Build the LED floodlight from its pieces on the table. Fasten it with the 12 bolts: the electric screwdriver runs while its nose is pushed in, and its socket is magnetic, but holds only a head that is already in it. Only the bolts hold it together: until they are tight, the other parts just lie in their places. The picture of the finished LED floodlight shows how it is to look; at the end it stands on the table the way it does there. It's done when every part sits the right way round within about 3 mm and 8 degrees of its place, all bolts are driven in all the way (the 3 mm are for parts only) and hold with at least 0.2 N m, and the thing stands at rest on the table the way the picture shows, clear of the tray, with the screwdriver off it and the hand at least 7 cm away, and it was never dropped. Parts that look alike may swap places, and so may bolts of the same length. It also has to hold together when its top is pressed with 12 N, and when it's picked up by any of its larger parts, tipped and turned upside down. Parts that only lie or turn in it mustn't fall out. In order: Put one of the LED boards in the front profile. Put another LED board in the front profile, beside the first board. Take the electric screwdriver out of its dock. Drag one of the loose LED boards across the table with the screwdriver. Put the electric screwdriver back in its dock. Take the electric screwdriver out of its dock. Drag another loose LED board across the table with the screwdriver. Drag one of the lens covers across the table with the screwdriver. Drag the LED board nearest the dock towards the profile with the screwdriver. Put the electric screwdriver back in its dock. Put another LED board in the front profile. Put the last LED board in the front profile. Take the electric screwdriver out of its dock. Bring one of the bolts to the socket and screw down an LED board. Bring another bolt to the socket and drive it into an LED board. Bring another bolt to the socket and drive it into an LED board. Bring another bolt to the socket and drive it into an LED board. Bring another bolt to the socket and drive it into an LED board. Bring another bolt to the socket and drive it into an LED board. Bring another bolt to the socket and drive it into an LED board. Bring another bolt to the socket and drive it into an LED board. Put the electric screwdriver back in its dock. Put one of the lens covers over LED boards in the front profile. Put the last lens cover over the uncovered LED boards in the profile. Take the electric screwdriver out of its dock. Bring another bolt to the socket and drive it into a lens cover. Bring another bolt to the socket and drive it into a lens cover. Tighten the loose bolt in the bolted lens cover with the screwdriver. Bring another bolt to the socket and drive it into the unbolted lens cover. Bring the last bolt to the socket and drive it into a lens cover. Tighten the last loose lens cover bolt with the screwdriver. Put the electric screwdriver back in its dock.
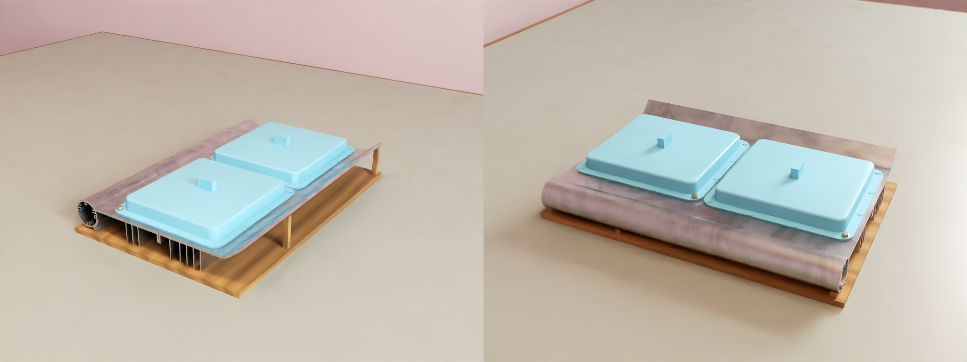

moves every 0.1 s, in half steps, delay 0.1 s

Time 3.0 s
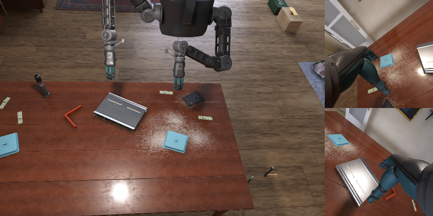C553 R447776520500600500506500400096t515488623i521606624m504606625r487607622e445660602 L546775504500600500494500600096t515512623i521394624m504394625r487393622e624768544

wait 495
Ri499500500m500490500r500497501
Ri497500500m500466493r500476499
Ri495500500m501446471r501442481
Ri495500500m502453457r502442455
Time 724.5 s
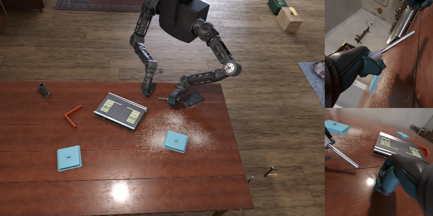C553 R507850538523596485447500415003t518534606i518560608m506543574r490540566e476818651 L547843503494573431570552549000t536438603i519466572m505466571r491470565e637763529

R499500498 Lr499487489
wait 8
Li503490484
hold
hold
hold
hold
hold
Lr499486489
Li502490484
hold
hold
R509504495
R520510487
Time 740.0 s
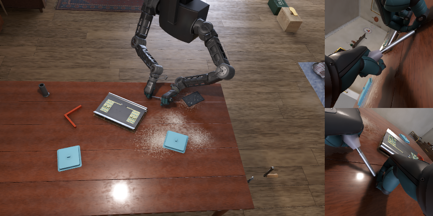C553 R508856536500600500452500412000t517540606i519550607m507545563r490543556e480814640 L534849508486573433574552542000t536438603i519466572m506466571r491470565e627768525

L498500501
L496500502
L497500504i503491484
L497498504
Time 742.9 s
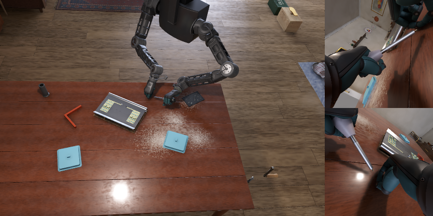C553 R508856536500600500452500412000t517540606i520550607m507545563r490543556e480814640 L538845504487573433575552541000t536438603i519466573m505466571r491470565e633765527

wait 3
Lr499486489
hold
Lm500489484
hold
hold
Li503490484
hold
hold
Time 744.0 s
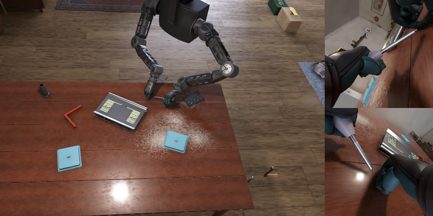C553 R508856536500600500452500412000t517540606i520550607m507545563r490543556e480814640 L538845504487573433575552541000t536438603i520466573m505466571r491470565e633765527

hold
hold
hold
hold
Li502490484
hold
hold
hold
Lm501489484
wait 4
Lr499487488
Lm500489484
hold
hold
hold
Li501490484
hold
hold
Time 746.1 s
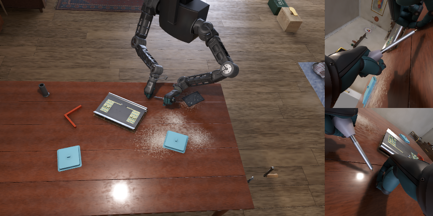C553 R508856536500600500452500412000t517540606i520550607m507545563r490543556e480814640 L538845504487573433575552541000t536438603i519466572m506466571r491470565e633765527

hold
hold
hold
hold
Li502490484r499486489
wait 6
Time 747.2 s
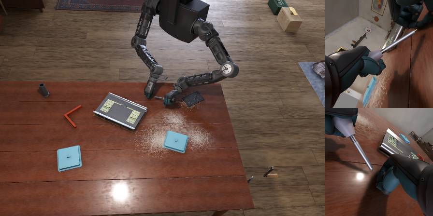C553 R508856536500600500452500412000t517540606i520550607m507545563r490543556e480814640 L538845504487573433575552541000t536438603i519466573m506466571r491470565e633765527

R497484504
R497462506500502500500t503520486i504483486m500501499r500501499 L500498500r498487489
R495434512493516492500t503518488i504484488e489500506 L499482498496502497500
R495420521484532484500t503519487i504483487m500500499 L501458493492504493500
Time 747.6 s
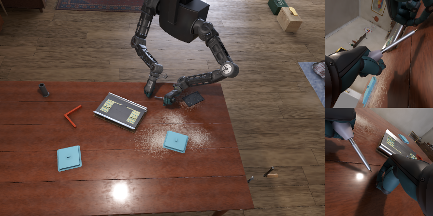C553 R508852537500600500451500413000t517541606i520550607m507545563r490543556e479814641 L538845505487573433575552541000t536438603i519466573m505466571r491470565e633765527

R481428544482546480500t503515490i503488490m500499502r500499502 L501432490486508487500e527466508
R466448571487556480500t501506496i501497497m500499504r500499505 L501414488482512483500
R449464582490560485500t500495500i499508500m499499507r500497509 L495408487479514482500
R437478584493558490500t500496501i499507501m499499509r500499506 L488412486476514481500
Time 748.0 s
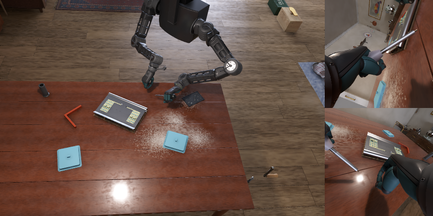C553 R503836548512598485423500436000t517541606i520551607m507544565r490542559e479819652 L538829502489565425583548529000t536438603i519466573m505466571r491470565e640757530

R429484584496554493500t500494501i498508501m500498505r500499505e492518561 L465428473475514479500
R425486584498550496500m500499504 L440446460475516479500i503490484
R427488578497548499500t500497500m500500502r500499502 L422458453475516479500e446492468
R437492573496544502500i500501500 L421462454474516478500
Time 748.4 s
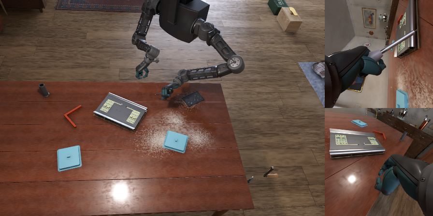C553 R490833564510597477406502466001t517535606i518559608m506543572r490541565e478822662 L531816496489554417591540513000t536438603i520466573m505466571r491470565e639755528

R450494559497536504500m500501501e496502539 L419466455472516479500
R461492542497526504500 L417470456474516478500
R476496520499514503500 L413472456474516478500r499487489
R491500505 L412472459472518479500
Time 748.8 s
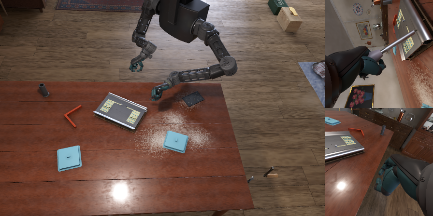C553 R478831577502596472400500493004t517534606i518561608m506543574r490540566e478823671 L511807485486536408597522494000t536438603i520466573m505466571r491470565e621752520

L411476462471518477500i502490484
L411478466473518476500e421480484
R500500500e500500500 L416482471474516478500
L430490472478516480500
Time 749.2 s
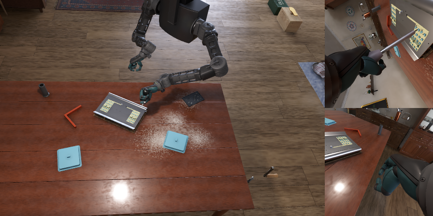C553 R477831577501596473400500494004t517534606i518561608m506544574r490540566e477823671 L494803478479521404598505480000t536438603i520466573m506466571r491470565e608750517

L456510483486510487500
L482534492
L496544500
L500540500
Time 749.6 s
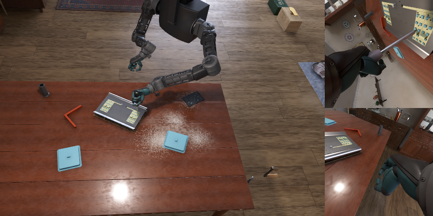C553 R477831577501596473400500494004t517534606i518561608m506544574r490540566e477823671 L483805474474511404596492473000t536438603i520466573m506466571r491470565e597751517

L500524500
hold
L502500499i501490484
L502500499
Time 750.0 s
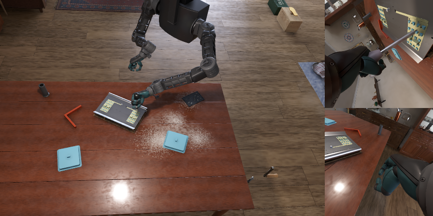C553 R477831577501596473400500494004t517534606i518561608m506544574r490540566e477823671 L483810474474511404596492473000t536438603i520466573m506466571r491470565e596753517

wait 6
Li502490484
L500498500502500499500
hold
hold
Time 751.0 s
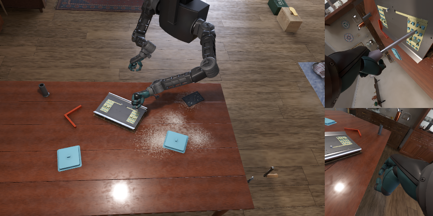C553 R477831577502596473400500494004t517534606i518561608m506544574r490540566e477823671 L483810474474511404596492473000t536438603i519466573m505466571r491470565e597753517

hold
hold
hold
hold
hold
Lm500489484
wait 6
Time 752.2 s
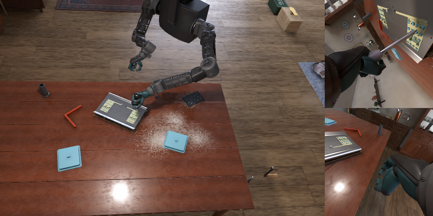C553 R477831577502596473400500494004t517534606i518561608m506544574r490540566e477823671 L483810474474512404596492473000t536438603i520466572m505466571r491470565e597753517

Li503491484
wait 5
Li502490484
hold
hold
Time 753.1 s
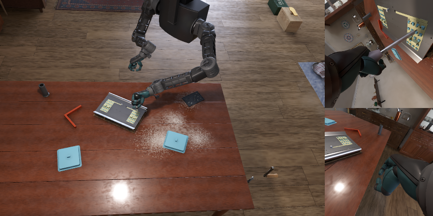C553 R477831577502596473400500494004t517534606i518561608m506544574r490540566e477823671 L483810474474512404596492473000t536438603i520466573m505466571r491470565e597753517

Lr499487489
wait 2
L499500498
L500504500
L503508501503500501500
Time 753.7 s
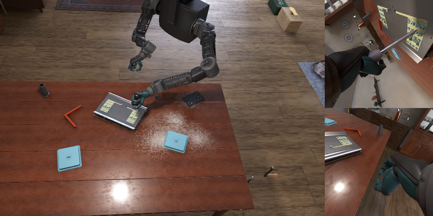C553 R477831577502596473400500494004t517534606i518561608m506544574r490540566e477823671 L483810474474512404596492473000t536438603i520466573m505466571r491470565e596753517

L503508501i501490484
L502506499
L497502499
L497502499
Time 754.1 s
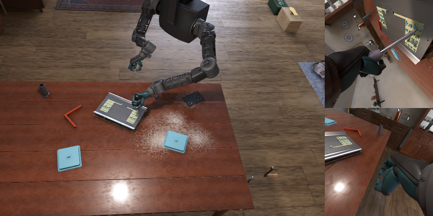C553 R477831577502596473400500494004t517534606i518561608m506544574r490540566e477823671 L484812474474512404596493473000t536438603i519466573m505466571r491470565e597754517

L498502501
L500502500
L500502500
hold
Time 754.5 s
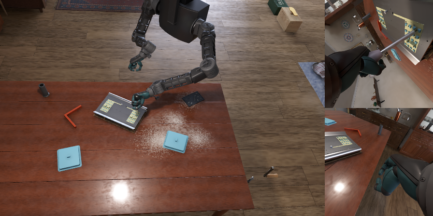C553 R477831577502596473400500494004t517534606i518561608m506544574r490540566e477823671 L483812474474512404596493473000t536438603i519466573m505466571r491470565e596755517

Li502490484
L500500500
L500502500
L500502500
L500502500
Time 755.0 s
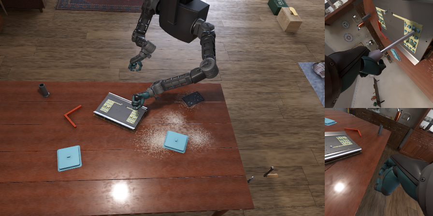C553 R477831577502596473400500494004t517534606i518561608m506544574r490540566e477823671 L483813474474512404596493473000t536438603i519466573m505466571r491470565e596755517

L500502500
L500504500
hold
L500498500
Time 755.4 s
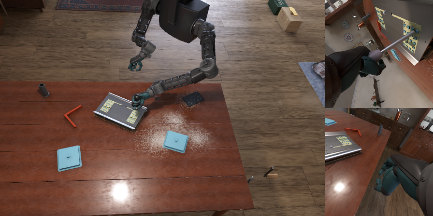C553 R477831577501596473400500494004t517534606i518561608m506544574r490540566e477823671 L483813474474512404596493473000t536438603i519466573m505466571r491470565e596755517

hold
Lm501489484
hold
hold
hold
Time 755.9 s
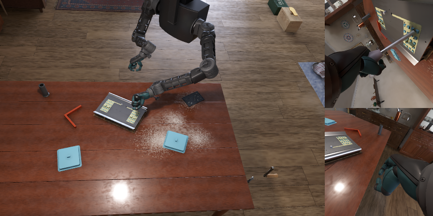C553 R477831577502596473400500494004t517534606i518561608m506544574r490540566e477823671 L483813474474512404596493473000t536438603i520466573m506466571r491470565e596755517

hold
Lm500489484
hold
Li503491484
hold
L500500500
hold
hold
hold
Li502490484
hold
hold
hold
hold
hold
hold
hold
Li501490484
hold
hold
hold
hold
hold
hold
hold
hold
Li502491484
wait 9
Lr498487489
L501500502m500489484
L502502504
L503502505
L500502504
L497502504
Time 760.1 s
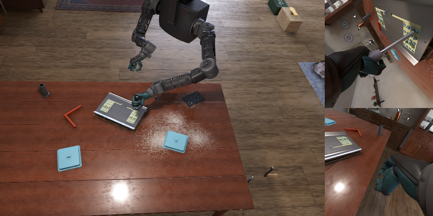C553 R477831577501596473400500494004t517534606i518561608m506544574r490540566e477823671 L484813474474512404596493473000t536438603i519466573m505466571r491470565e596756517

L495502503
L496502500504500500500
L498502496r499487489
L501502497
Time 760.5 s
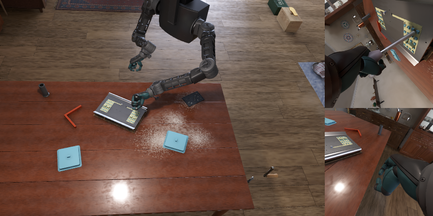C553 R477831577502596473400500494004t517534606i518561608m506544574r490540566e477823671 L483813474474513404596493473000t536438603i519466572m505466571r491470565e596756517

L504502498i503490484
L505502497
L507502501
L506502503
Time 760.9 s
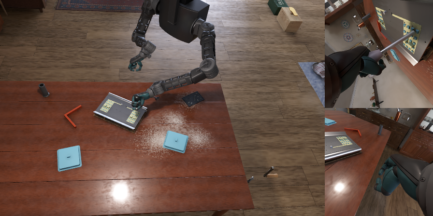C553 R477831577501596473400500494004t517534606i518561608m506544574r490540566e477823671 L484814473474514404596493473000t536438603i520466573m505466571r491470565e596756517

L502502504
L497502504r499486489
L497504504499500498500i502490484
L500506504
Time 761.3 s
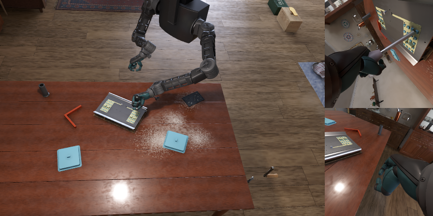C553 R477831577501596473400500494004t517534606i518561608m506544574r490540566e477823671 L484814474475513404596493473000t536438603i520466573m505466571r491470565e596756517

L502508504
hold
hold
L502508504
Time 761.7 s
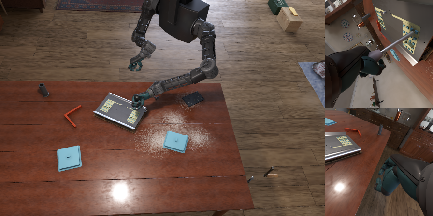C553 R477831577501596473400500494004t517534606i518561608m506544574r490540566e477823671 L484814474475513404596493474000t536438603i520466573m505466571r491470565e596756517

hold
hold
hold
hold
